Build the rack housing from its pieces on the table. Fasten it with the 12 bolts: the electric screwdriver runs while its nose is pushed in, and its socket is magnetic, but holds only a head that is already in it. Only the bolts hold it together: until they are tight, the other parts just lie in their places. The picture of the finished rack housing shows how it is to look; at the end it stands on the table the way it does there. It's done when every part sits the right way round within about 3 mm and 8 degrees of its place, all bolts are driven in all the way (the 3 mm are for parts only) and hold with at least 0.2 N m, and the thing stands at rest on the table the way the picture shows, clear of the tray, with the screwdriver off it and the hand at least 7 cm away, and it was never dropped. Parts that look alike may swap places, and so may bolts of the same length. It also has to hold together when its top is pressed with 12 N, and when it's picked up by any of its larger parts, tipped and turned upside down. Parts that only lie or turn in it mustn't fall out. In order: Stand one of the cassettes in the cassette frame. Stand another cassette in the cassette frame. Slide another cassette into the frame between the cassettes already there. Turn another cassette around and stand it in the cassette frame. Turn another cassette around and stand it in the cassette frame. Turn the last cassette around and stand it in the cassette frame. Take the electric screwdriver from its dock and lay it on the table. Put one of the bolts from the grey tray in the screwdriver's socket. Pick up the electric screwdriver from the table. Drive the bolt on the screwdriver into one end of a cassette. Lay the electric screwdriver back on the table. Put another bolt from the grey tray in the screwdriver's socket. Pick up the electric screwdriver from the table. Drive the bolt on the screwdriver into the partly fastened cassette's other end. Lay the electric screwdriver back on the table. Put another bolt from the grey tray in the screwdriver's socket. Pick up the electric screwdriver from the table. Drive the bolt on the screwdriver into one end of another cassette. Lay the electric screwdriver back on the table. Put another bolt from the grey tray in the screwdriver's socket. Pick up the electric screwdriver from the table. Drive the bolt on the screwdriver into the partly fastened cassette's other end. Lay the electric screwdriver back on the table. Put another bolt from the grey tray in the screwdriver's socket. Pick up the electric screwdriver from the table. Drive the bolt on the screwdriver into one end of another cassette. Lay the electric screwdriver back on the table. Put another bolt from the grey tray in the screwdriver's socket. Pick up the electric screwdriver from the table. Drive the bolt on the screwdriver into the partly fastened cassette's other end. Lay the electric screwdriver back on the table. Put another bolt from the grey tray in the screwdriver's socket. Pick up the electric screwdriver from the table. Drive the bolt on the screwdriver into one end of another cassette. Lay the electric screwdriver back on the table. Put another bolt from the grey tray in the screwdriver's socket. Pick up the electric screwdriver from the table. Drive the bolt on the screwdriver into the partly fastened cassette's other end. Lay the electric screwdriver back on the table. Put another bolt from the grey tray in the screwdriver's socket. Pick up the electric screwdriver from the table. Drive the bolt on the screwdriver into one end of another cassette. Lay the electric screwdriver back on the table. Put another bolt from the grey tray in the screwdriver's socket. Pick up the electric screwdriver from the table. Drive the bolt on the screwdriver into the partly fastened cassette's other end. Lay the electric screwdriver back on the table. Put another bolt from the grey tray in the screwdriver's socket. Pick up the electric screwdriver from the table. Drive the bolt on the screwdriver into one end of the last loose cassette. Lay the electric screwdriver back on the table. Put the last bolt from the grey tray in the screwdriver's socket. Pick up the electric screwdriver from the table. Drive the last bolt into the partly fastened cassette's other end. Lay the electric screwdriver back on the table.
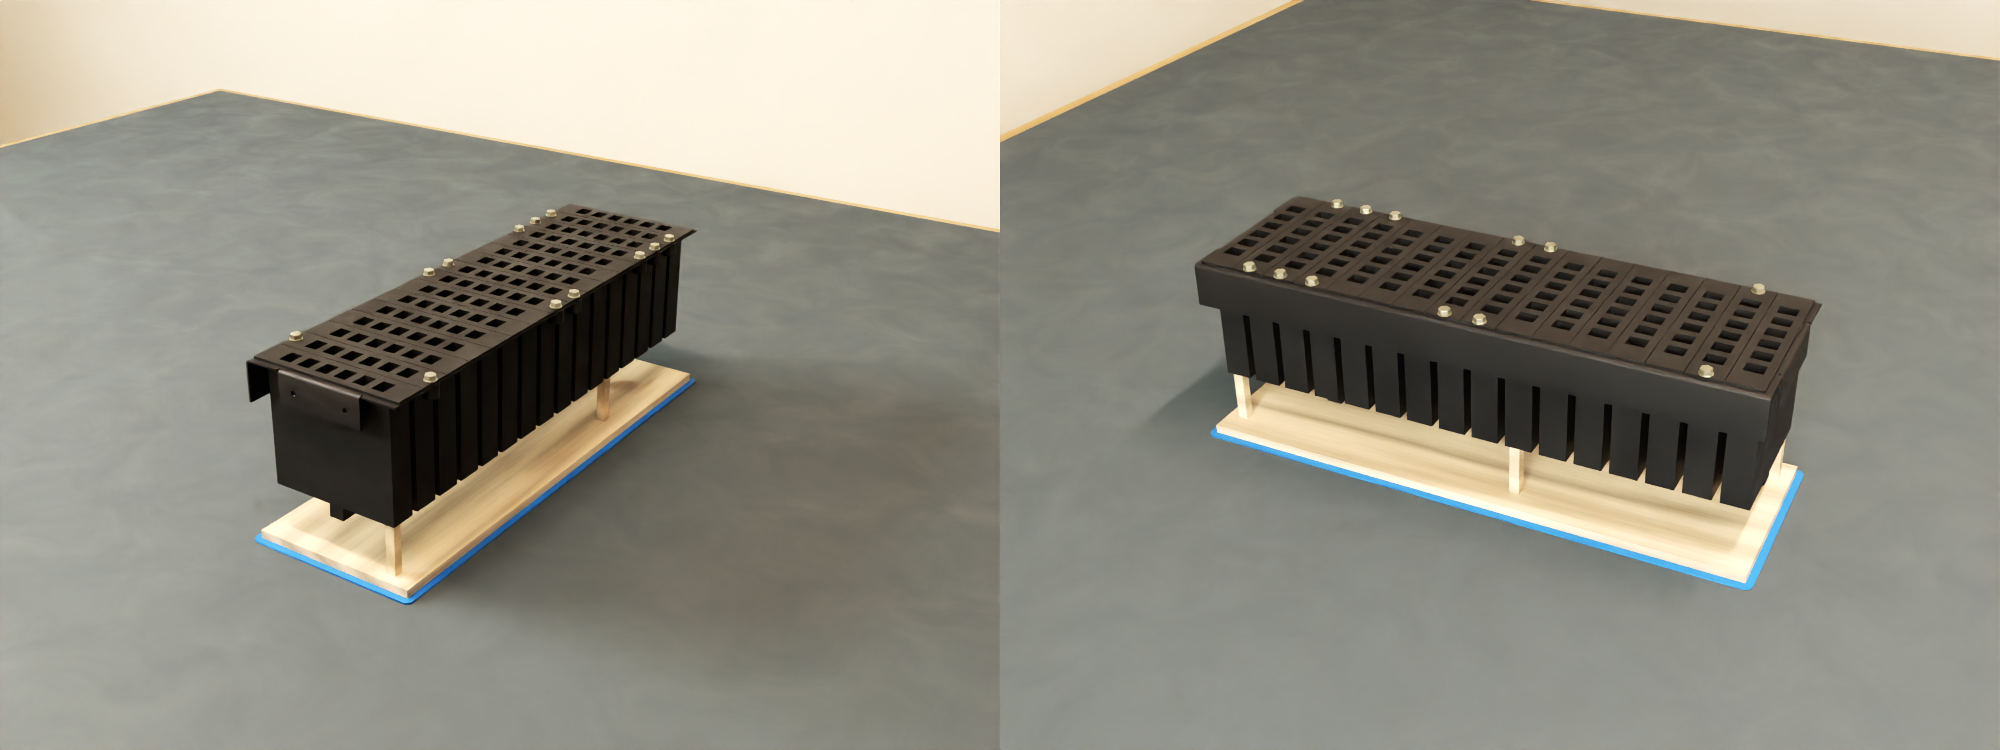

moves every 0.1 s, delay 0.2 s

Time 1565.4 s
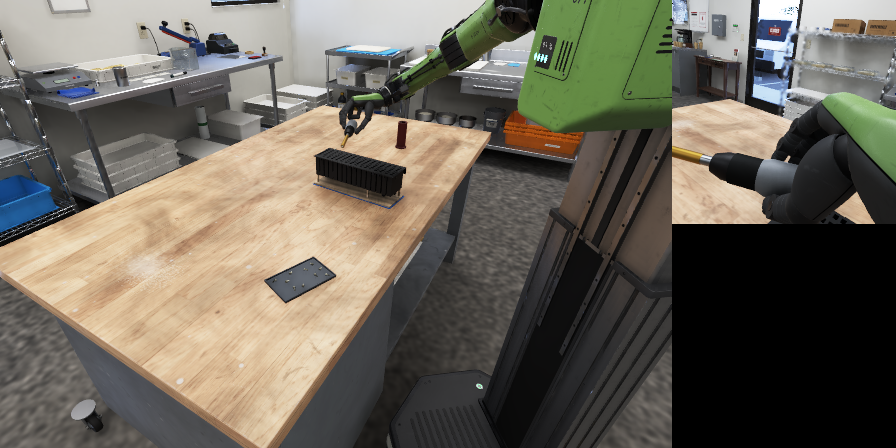C533 R511596545458579455409462518027t515524624i524567626m506566625r490543556e579533508

hold
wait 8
R500497499
R500491499e500493500
R500483500e500484500
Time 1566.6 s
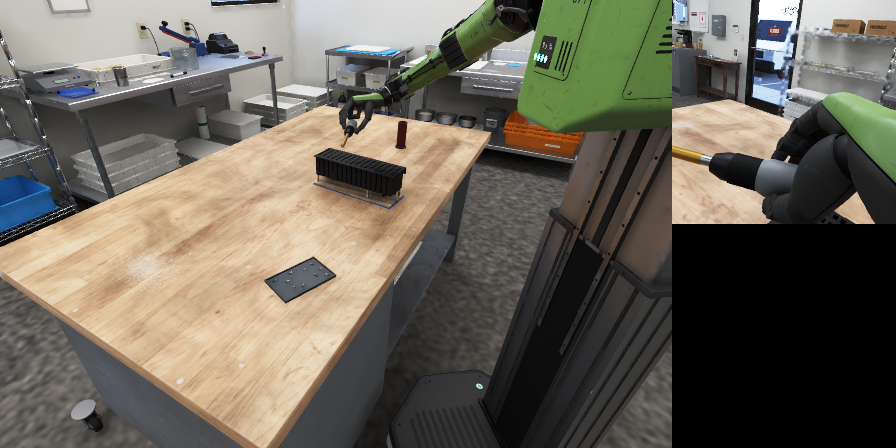C533 R511596545458579455409462518027t515524624i524567626m506566625r490543556e579533508

R501476499e500477500
R501472499e501473500
R501469499e501469500
R501470498e501469499
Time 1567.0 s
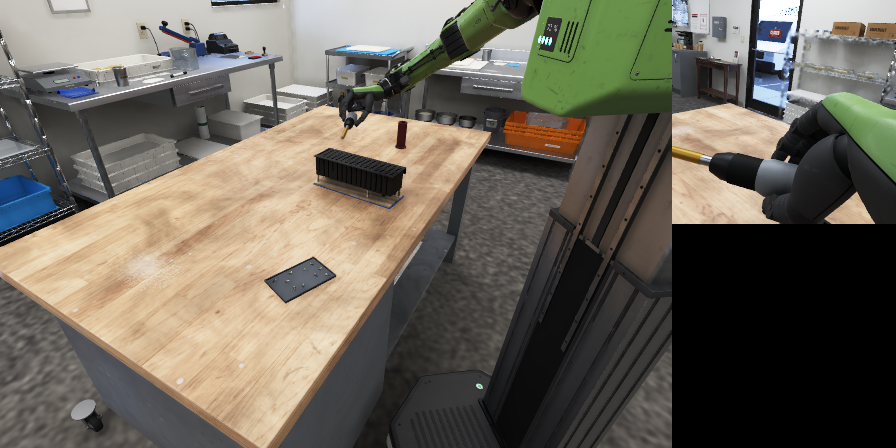C533 R511588545458579455409462517027t515524624i524567626m506566625r490543556e579528508

R501472498e502470499
R501478498e502474498
R501485498e502481498
hold
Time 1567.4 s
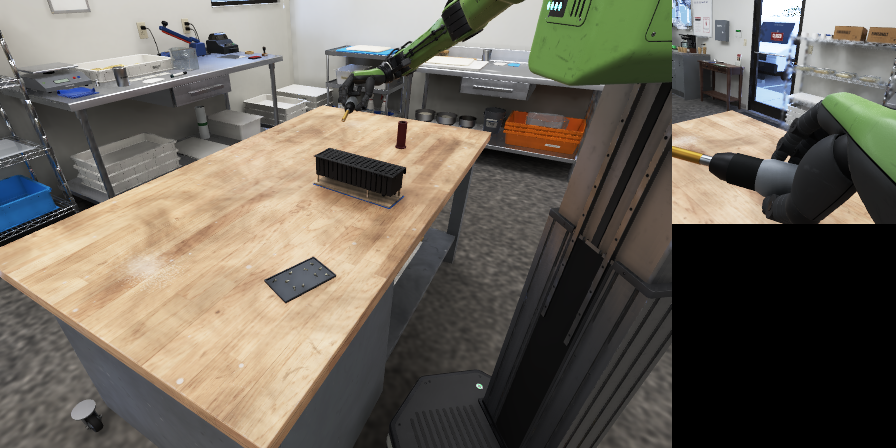C533 R511576545459579454409463517027t515524624i524567626m506566625r490543556e578516508

hold
hold
hold
hold
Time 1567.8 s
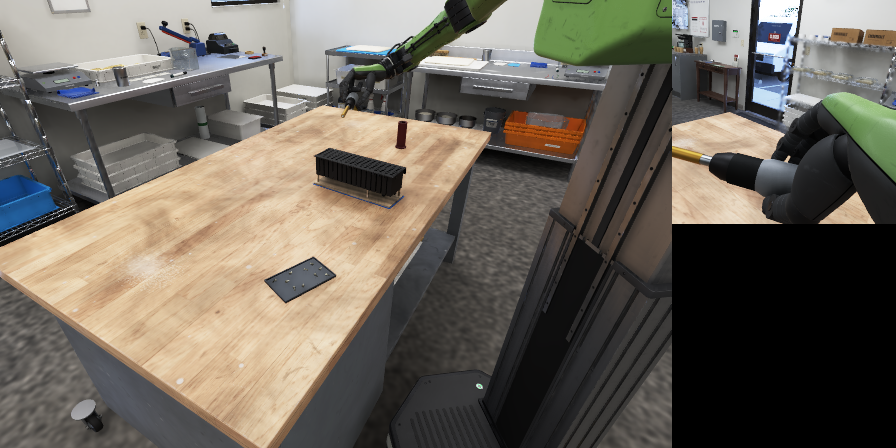C533 R511574544458579455409462518027t515524624i524567626m506566625r490543556e579512508

hold
R500498499501500501500
R498499499505498502500
R496501499511495503500
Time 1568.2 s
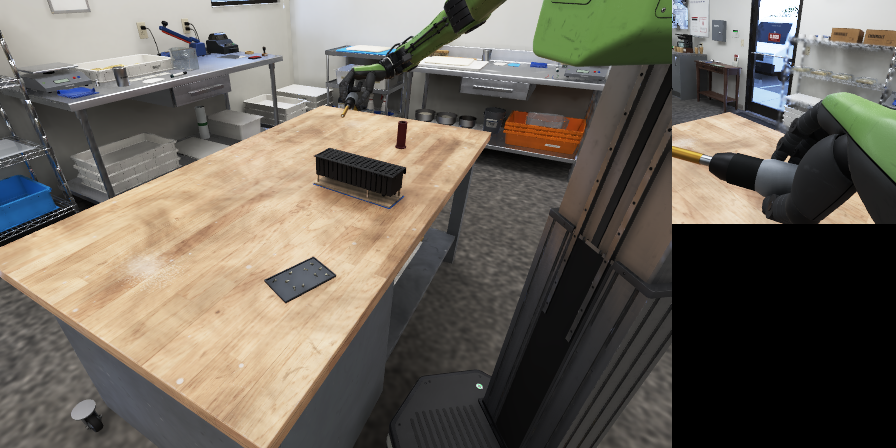C533 R511574545458579455409462517027t515524624i524567626m506566625r490543556e579512508

R493503499516493505500
R492504500520492507500
R491504500521492507500
R491503500522491506500
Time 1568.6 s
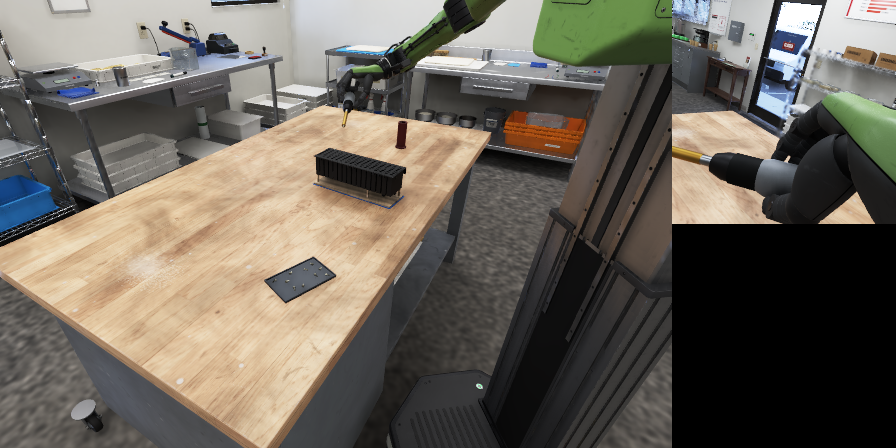C533 R509576545457584467411455502027t515524624i524567626m506566625r490543556e578512508

R490502500522491506500
R489502501522492507500t503521494
R489501502522492507500
R489501502522492506500
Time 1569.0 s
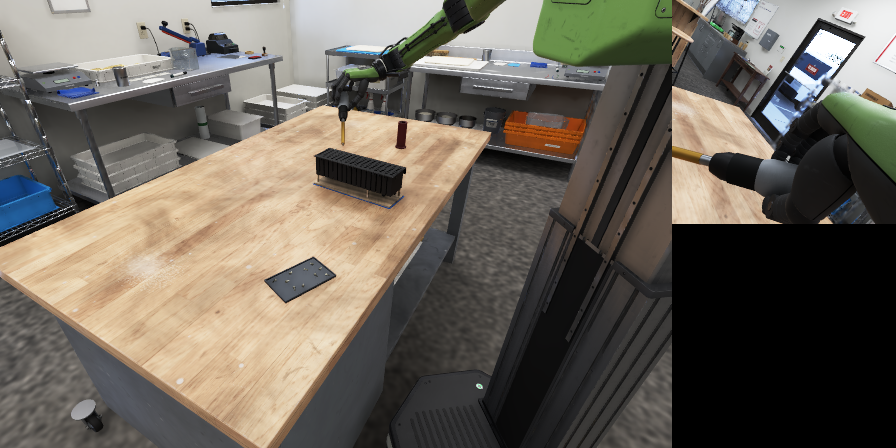C533 R504578546451587489417450475027t515524624i524567626m506566625r490543556e578512508

R488500503522493506500
R488500502522493506500
R488500502523493505500
R488499503523493505500
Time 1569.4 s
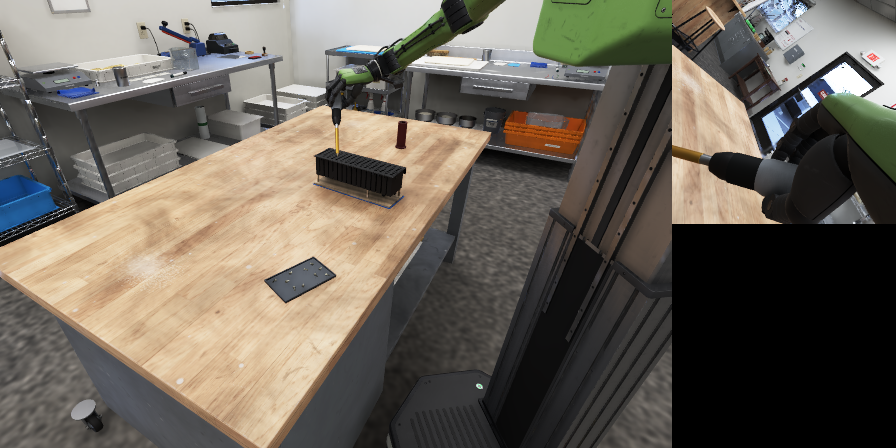C533 R499578549443582512426456450027t516524624i524567626m506566625r490543556e577512508

R488498503523493505500
R487498503523493505500
R486498501523493505500
R487500500522494505500
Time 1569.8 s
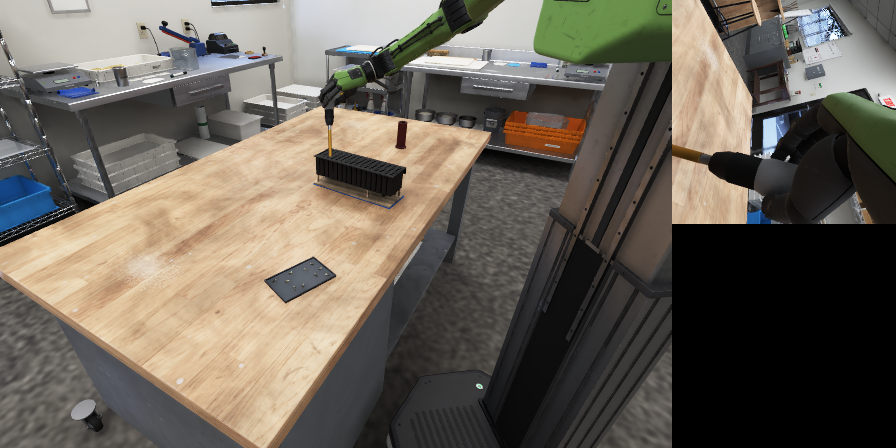C533 R493578551436570532435472429027t516524624i524567626m506566625r490543556e577512507

R490501500520495504500
R492501500517496503500i498489497
R494500499512497502500
R497500499508498501500t501521494
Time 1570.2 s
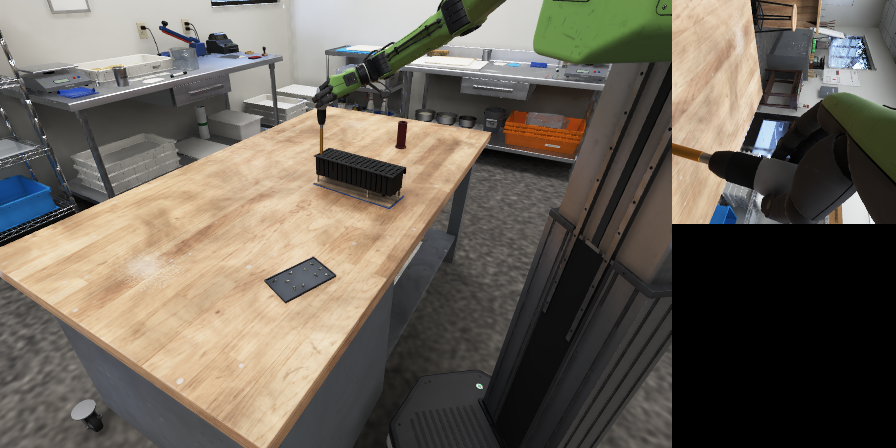C533 R488578552428553546443493418027t517524624i524567626m506566625r490543556e577513507

hold
R500499499
hold
hold
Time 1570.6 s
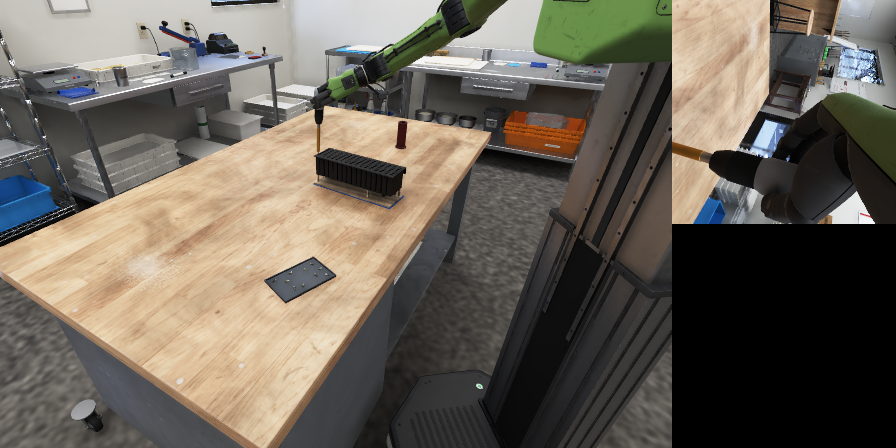C533 R486578552427547549445500417027t517525624i524568626m506566625r490543556e577514507

hold
Rt500520494
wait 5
Rt500520494
hold
Rm500492497
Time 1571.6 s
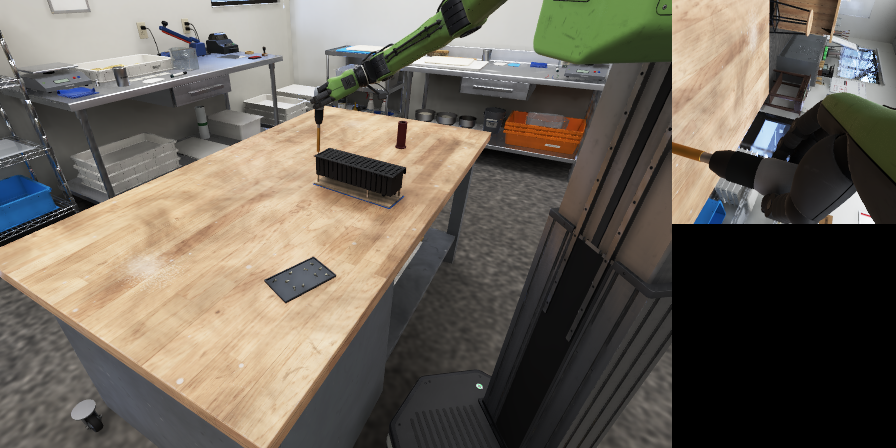C533 R486578552427547549445500417027t516525624i524568626m506566625r490543556e577514507

R499500498501500499500
R499501497500500498500t499520494
R500502497500501497500
R501502498500502497500m499492497
R501501498
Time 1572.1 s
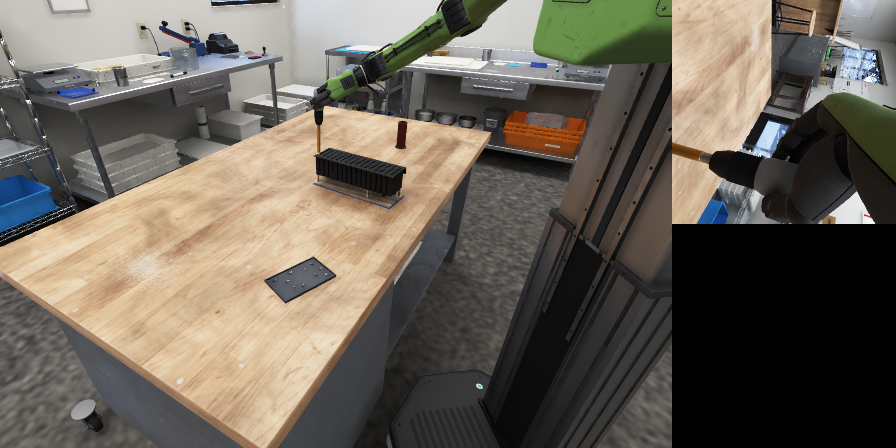C533 R486578551428549549445501417027t516524624i524567626m507566625r490543556e577514507

R501501498500501499500
R500501499
hold
hold
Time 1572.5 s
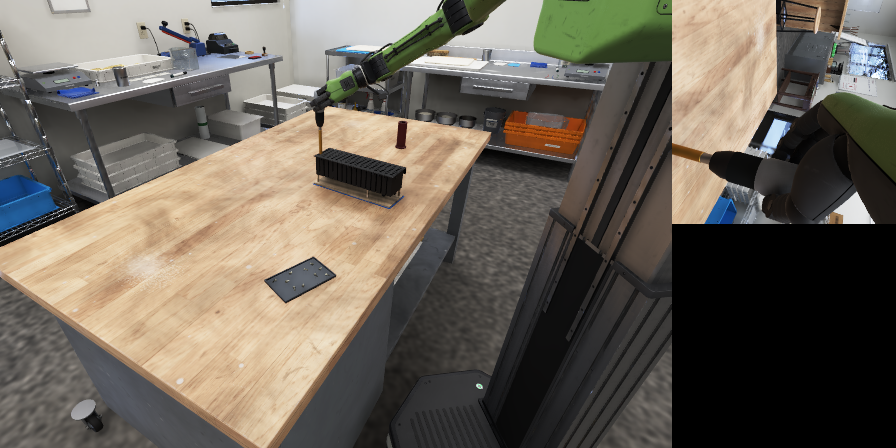C533 R486580551430551550443503418027t516525624i524567626m506566625r490543556e577513507

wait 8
R499500499t499520494
R499501499500501500500
R499503499
R500503499500502500500
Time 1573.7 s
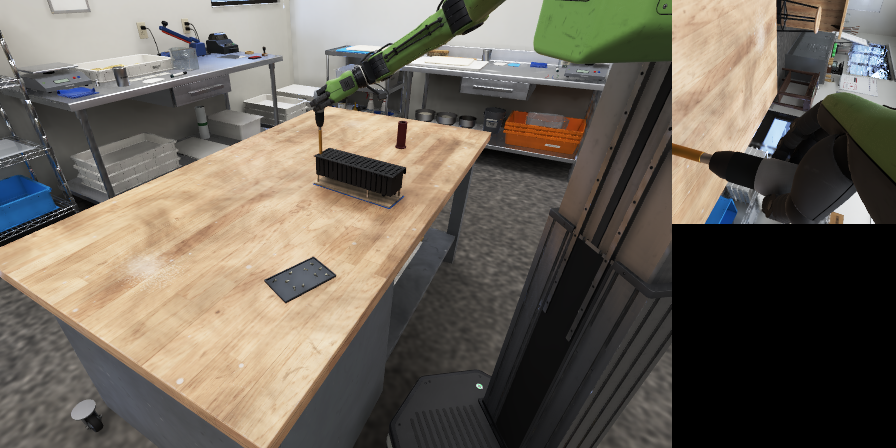C533 R486580551430551551443503418027t516524624i524567626m506566625r490543556e577513507

hold
hold
hold
Ri499489498
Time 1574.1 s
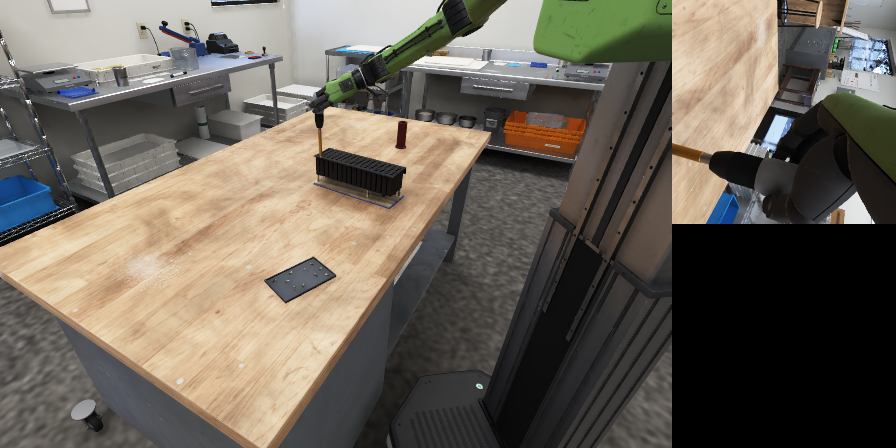C533 R486581551431551552441503419027t515524624i524567626m506566625r490543556e578513507

R500500500
hold
Ri499489497
hold
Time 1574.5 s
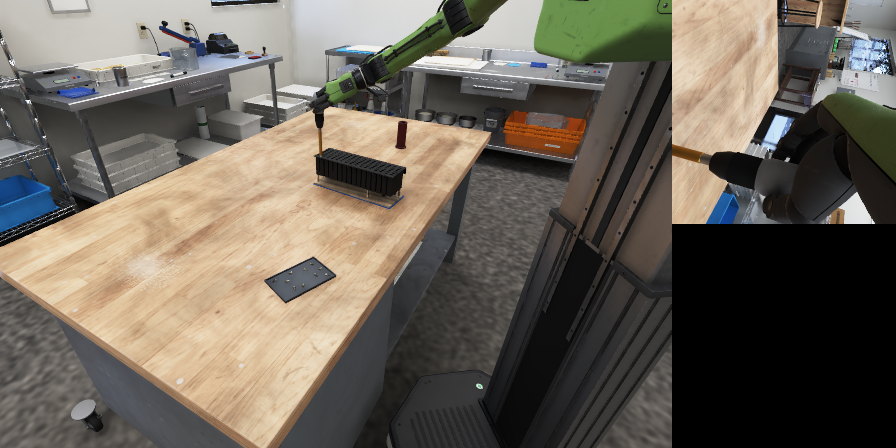C533 R486581550431551552441503419027t515524624i524567626m506566625r490543556e578514507

R500498500500499500500
R500496500500498500500
R500495500500498500500
hold
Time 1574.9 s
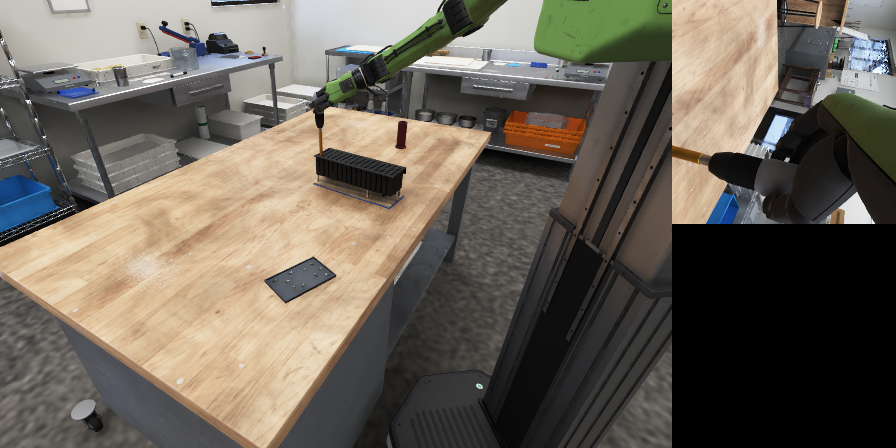C533 R486581550431551552441502419027t515524624i525567626m506566625r490543556e578513507

hold
hold
hold
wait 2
Rt501521494
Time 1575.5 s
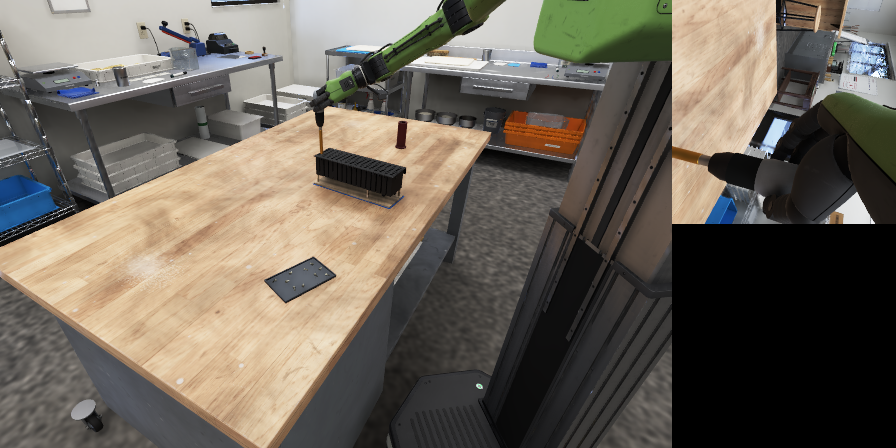C533 R486580551430551551443502418027t515524624i525567626m506566625r490543556e577513507

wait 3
R498500498
R497501496
R497500496
R499499498
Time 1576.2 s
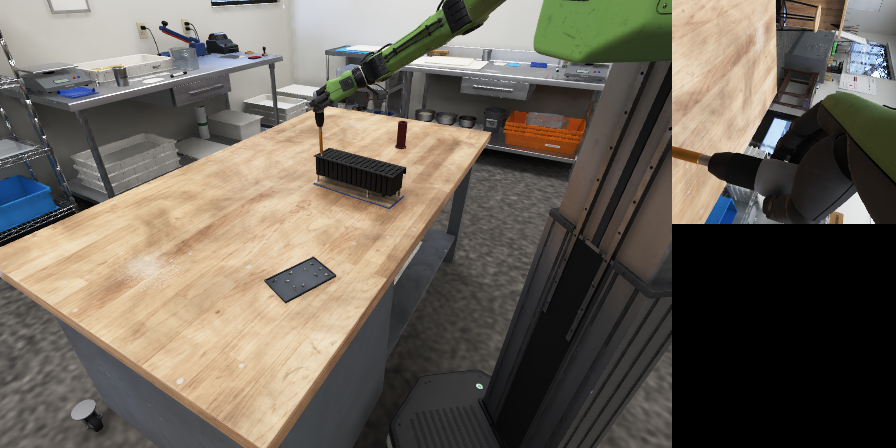C533 R486580550430551550443502418027t515524624i525567626m506566625r490543556e577513507

hold
hold
Ri498489497
hold
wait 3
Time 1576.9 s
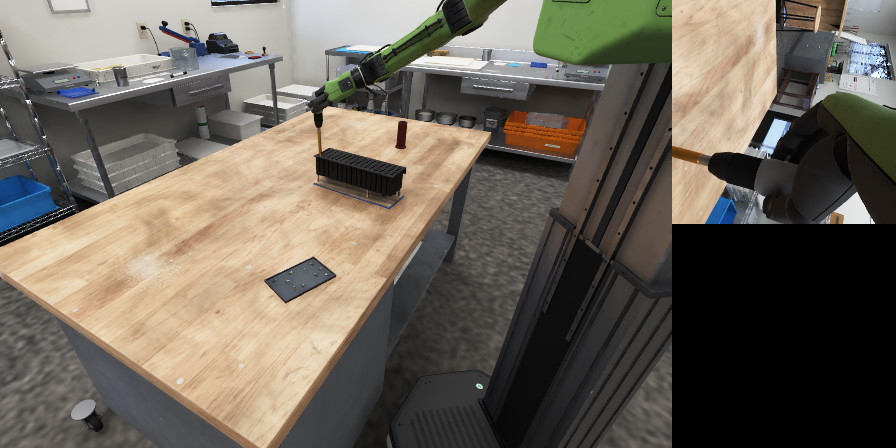C533 R485580549430551550443502418027t515524624i524567626m506566625r490543556e577513507

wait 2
R500500499
R501500499500501500500
R501502499
R500503499500502500500
R500503500
Rt502520494
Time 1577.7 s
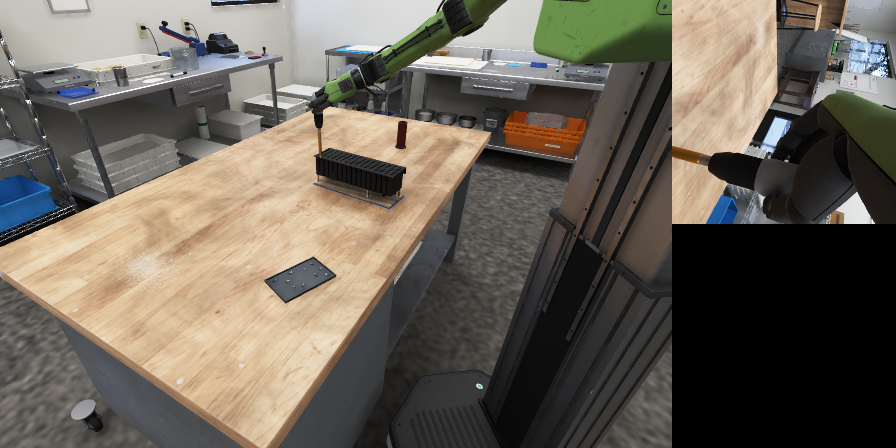C533 R485581549431551551442502419027t515524624i524567626m506566625r490543556e578513507

hold
hold
hold
hold
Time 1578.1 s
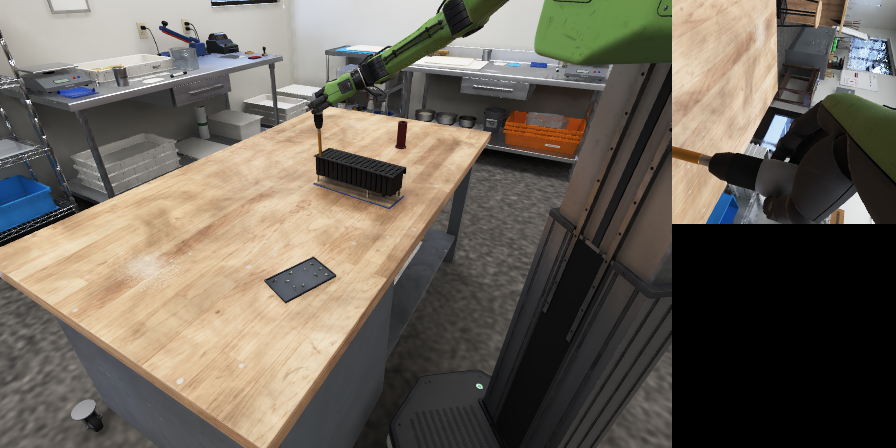C533 R485581549431551552441502419027t515524624i524567626m506566625r490543556e578514507

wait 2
R501499501500499500500
R501497501t503521494
R501497501500499500500
R500497500
hold
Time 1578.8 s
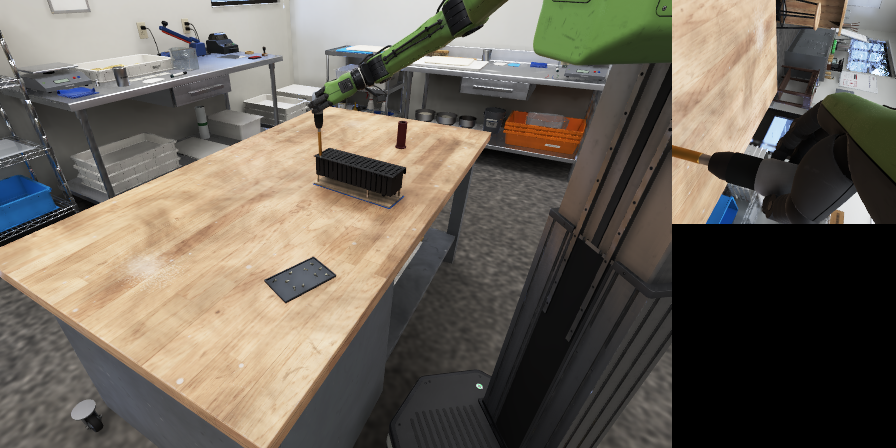C533 R485581550431551551442502419027t516524624i524567626m506566625r490543556e577514507

hold
Rt501520494
hold
hold
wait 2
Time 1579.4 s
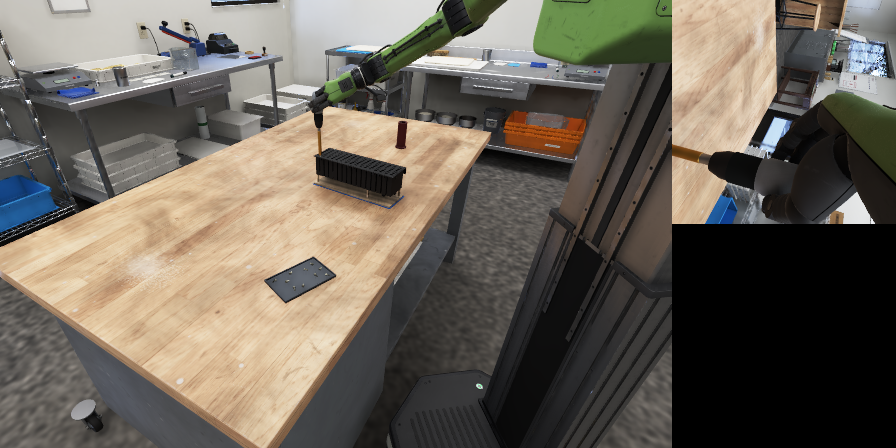C533 R485580550430551551442502419027t516524624i524567626m506566625r490543556e577513507

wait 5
R501499500
R502498501
R502500501
R501502500500501500500
R500502499500502500500
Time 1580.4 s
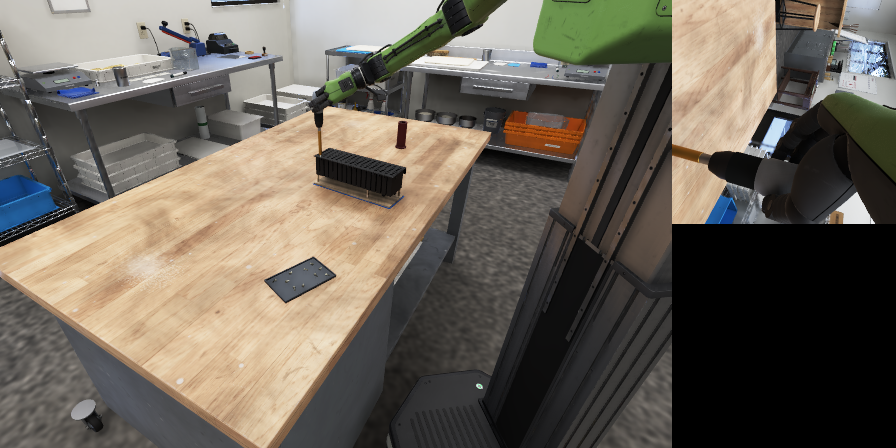C533 R486580550430551551442502418027t516524624i524567626m506566625r490543556e577513507

R500501499
hold
hold
hold
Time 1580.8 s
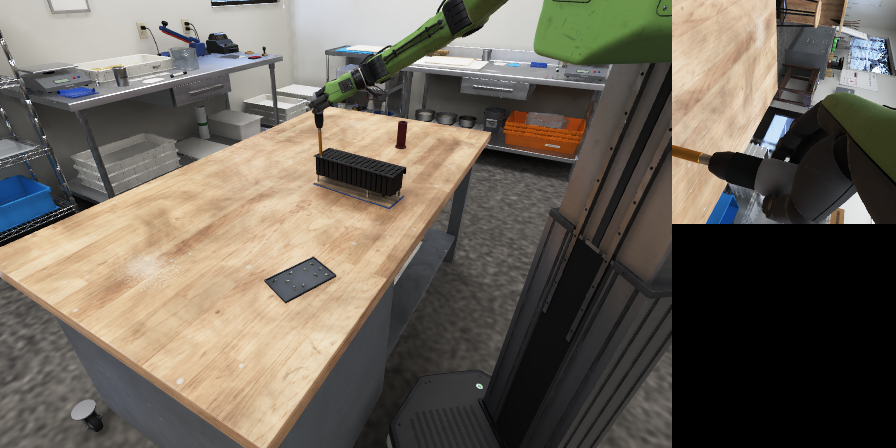C533 R486581550431551552441502419027t516524624i524567626m506566625r490543556e577514507

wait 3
R500499500500499500500
R500496500
R499495500500498500500
Ri498488497
hold
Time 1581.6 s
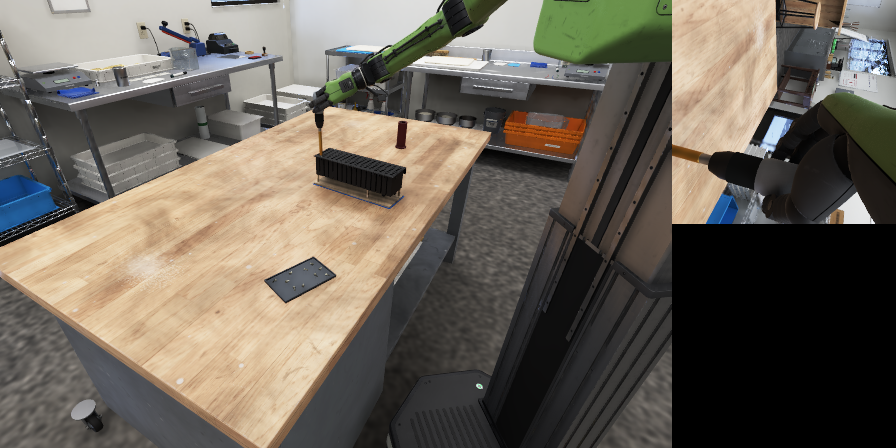C533 R486580550431551551442502419027t516524624i524567626m506566625r490543556e577514507

hold
hold
Rt500520495
hold
hold
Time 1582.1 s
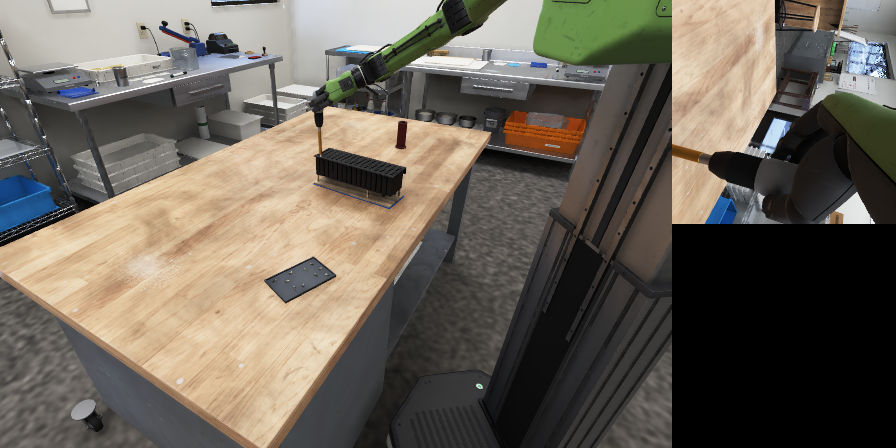C533 R486580550430551550443502418027t516524624i524567626m506566625r490543556e577513507

Rt501520494
hold
hold
hold
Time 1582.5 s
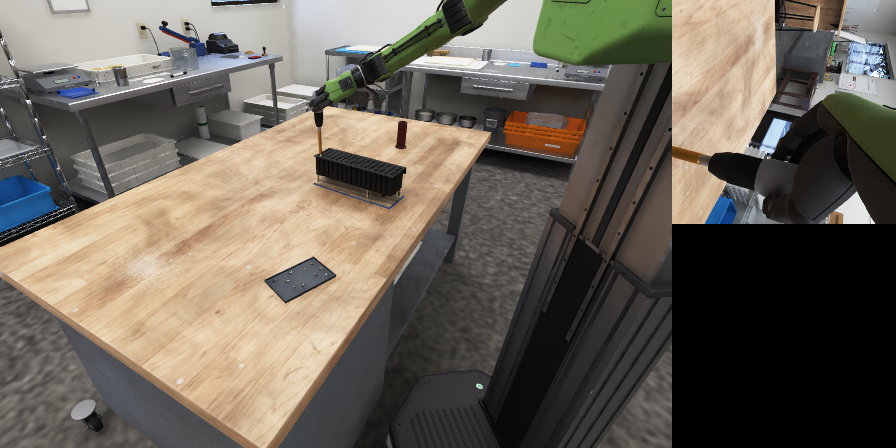C533 R485580550430551550443502418027t515524624i524567626m506566625r490543556e577513507

hold
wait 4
R500501498m500492497
R500502497
R500503498500501500500
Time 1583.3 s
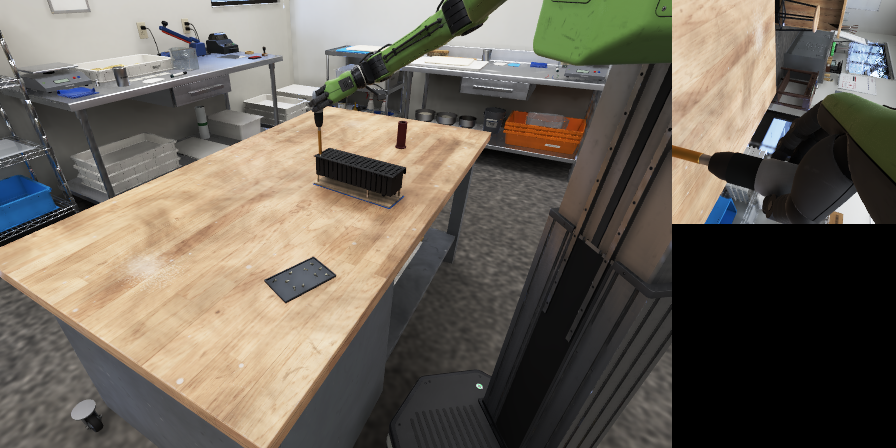C533 R485580550430551550443502418027t515524624i524567626m506566625r490543556e577513507

R500503499500502500500
hold
hold
hold
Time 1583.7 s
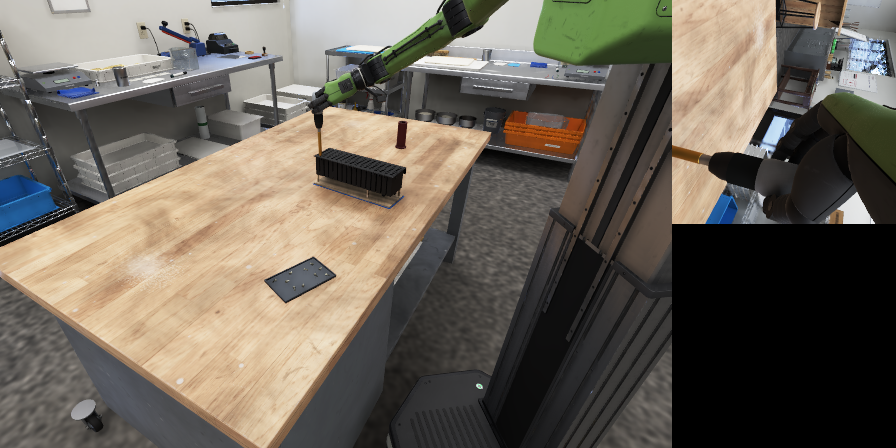C533 R485581550431550551441502419027t515524624i524567626m506566625r490543556e577514507

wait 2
R501501500
hold
R501500500
R501498501500499500500
R501496501500498500500
R500496501
